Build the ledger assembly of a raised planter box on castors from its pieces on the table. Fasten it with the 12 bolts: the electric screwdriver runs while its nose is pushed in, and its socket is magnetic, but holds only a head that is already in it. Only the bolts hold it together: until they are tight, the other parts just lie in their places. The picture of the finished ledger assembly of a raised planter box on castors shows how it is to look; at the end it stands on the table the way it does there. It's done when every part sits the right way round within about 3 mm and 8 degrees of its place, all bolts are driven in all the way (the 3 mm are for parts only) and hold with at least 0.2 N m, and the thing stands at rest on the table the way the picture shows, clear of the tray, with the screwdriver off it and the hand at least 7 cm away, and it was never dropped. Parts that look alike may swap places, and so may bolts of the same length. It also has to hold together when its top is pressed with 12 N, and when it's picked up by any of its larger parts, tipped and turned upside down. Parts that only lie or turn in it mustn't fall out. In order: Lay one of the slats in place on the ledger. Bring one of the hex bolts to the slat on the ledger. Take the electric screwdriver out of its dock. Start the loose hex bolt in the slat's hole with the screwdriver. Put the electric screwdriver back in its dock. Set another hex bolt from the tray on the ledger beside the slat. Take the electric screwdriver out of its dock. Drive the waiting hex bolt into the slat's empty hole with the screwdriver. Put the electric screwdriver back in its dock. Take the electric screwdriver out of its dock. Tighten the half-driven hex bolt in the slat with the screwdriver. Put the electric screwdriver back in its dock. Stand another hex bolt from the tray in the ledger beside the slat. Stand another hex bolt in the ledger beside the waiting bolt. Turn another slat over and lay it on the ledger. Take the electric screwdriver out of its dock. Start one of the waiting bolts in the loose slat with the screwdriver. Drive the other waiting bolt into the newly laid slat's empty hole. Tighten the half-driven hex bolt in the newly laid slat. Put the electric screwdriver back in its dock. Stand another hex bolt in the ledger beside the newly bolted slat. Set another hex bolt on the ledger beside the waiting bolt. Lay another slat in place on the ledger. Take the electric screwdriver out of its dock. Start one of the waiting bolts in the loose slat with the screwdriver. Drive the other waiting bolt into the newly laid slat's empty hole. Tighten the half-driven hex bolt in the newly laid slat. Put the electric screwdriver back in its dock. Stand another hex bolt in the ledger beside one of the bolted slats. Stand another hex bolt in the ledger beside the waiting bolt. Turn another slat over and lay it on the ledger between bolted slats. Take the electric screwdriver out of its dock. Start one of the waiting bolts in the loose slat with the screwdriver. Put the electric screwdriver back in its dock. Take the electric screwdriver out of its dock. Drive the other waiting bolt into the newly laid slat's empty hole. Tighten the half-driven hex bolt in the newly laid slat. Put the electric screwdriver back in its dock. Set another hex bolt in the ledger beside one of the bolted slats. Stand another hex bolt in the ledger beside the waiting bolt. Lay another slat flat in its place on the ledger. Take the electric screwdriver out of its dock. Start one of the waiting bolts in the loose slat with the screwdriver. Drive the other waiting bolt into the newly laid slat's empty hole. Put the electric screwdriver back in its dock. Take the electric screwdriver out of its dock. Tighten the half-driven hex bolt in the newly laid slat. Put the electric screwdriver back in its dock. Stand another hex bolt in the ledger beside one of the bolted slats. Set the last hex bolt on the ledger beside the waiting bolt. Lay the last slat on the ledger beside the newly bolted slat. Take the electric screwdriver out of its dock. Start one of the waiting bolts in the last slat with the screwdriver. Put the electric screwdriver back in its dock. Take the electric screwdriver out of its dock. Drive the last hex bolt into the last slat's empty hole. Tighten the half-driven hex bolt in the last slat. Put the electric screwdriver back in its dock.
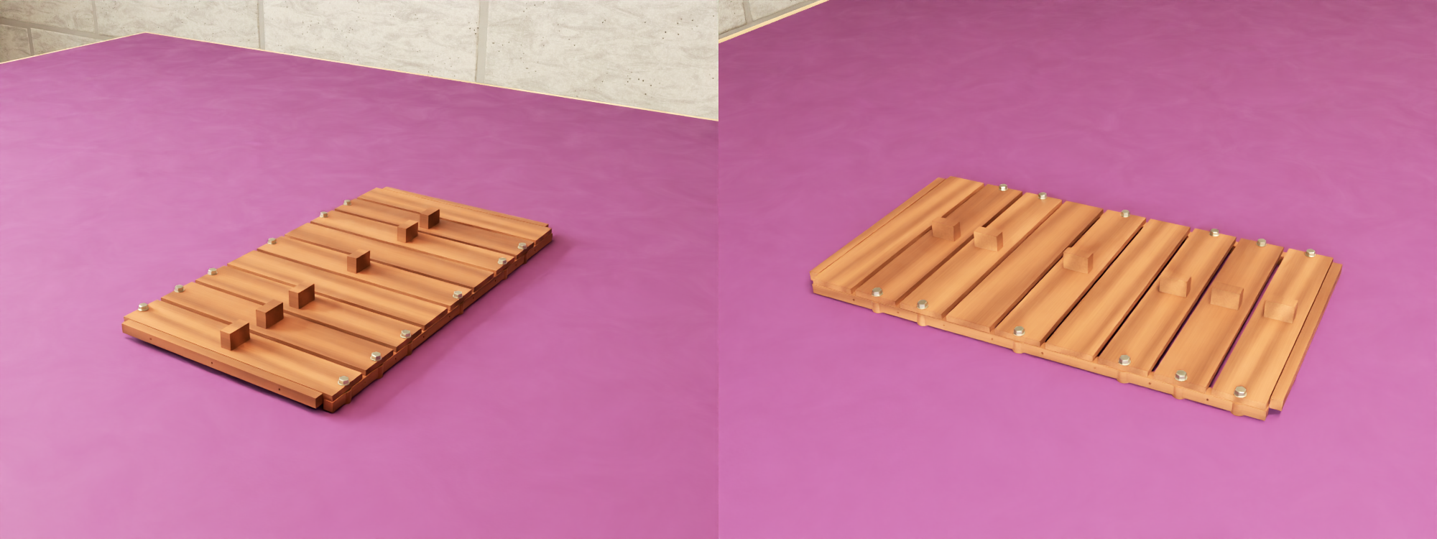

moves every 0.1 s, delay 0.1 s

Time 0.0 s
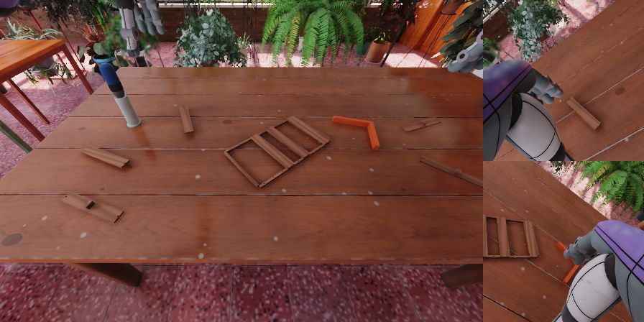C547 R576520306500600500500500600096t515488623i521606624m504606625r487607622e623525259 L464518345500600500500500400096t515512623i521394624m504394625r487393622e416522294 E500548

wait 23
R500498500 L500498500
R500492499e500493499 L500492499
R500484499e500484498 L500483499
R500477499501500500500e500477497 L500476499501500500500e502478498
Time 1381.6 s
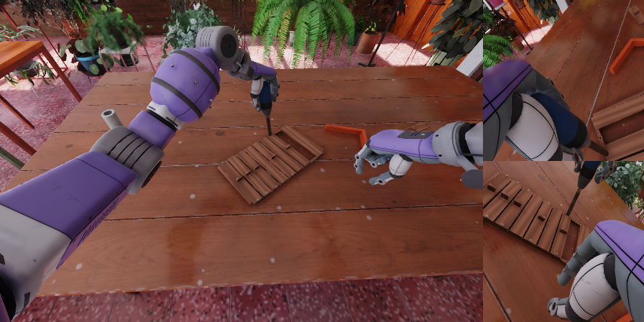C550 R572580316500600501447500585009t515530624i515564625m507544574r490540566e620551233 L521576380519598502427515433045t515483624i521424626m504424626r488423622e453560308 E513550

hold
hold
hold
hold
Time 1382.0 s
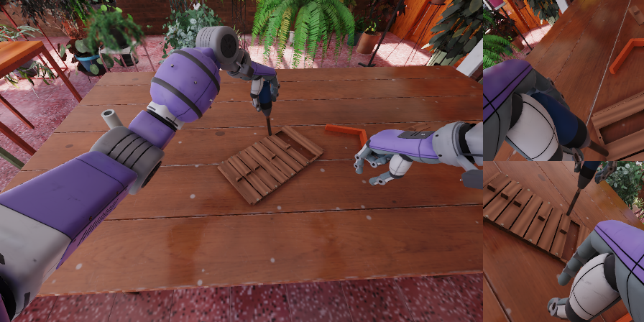C550 R572580316500600501447500585009t515530624i515564625m507544574r490540566e620551233 L521576380519598502427515433045t515483624i521424626m504424626r488423622e453560308 E513550

hold
hold
hold
Lt500498500i500501500m500502500r500502500
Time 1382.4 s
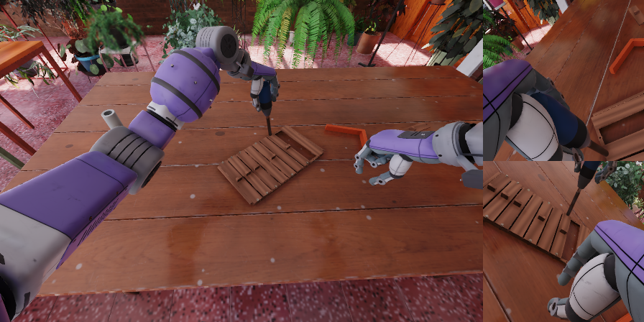C550 R572580316500600501447500585009t515530624i515564625m507544574r490540566e620551233 L521576380519598502427515433045t515483624i521424626m504424626r488423622e453560308 E513550

L500500499t500496500i500502500
L499500498501499499500t500492499i500505499m500503499r500507500
L499500497502499499500t500499500i500501500m500500499r500501500
L499500498503500499500i500499500
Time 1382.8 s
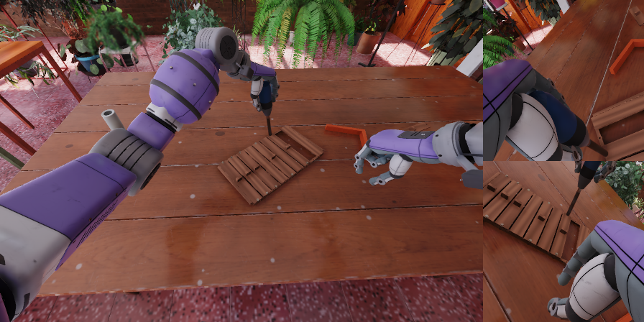C550 R572580316500600501447500585009t515530624i515564625m507544574r490540566e620551233 L521576379520598503428517432037t515479624i521427625m504426625r488427622e453560308 E513550

Lt500503500m500499500
hold
L500500500
hold
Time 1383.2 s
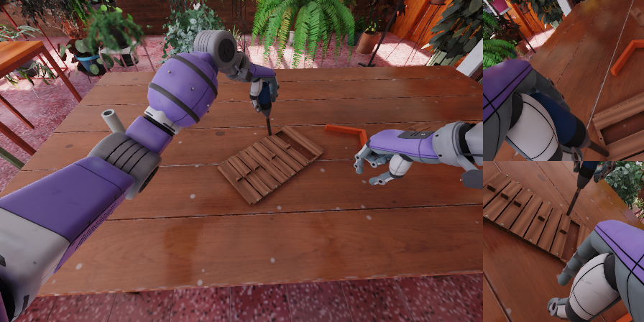C550 R572580316500600501447500585009t515530624i515564625m507544574r490540566e620551233 L521576379520598505428518433042t515482624i521425625m504425625r488425622e451562307 E513550

hold
hold
L500502500t501499500
L501504500t501498501
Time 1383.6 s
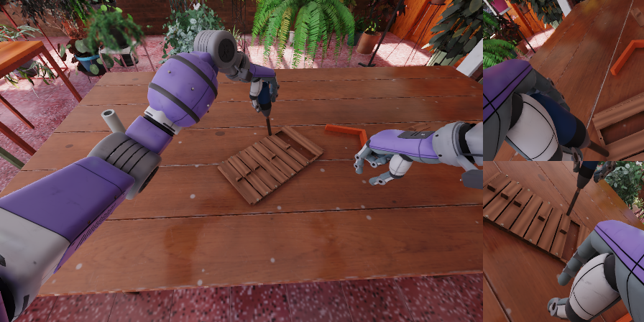C550 R572580316500600501447500585009t515530624i515564625m507544574r490540566e620551233 L521576379521598505428518433042t515482624i521425625m504425625r488425622e451562307 E513550

L501505500
L501505501
L501505501500499500500
L501505501
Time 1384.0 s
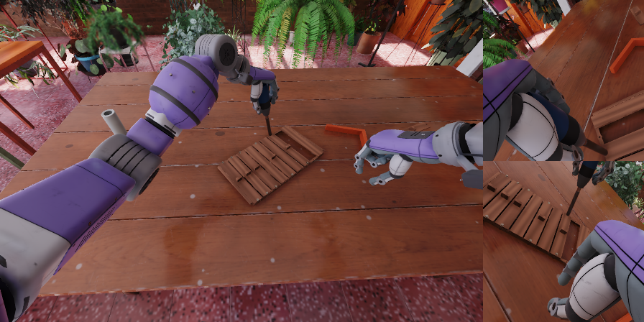C550 R572580316500600501447500585009t515530624i515564625m507544574r490540566e620551233 L521578379521598505428518433041t515481625i521425625m504425625r488425622e452563306 E513550

L501504500
Lt500499499
Lt500500499
hold
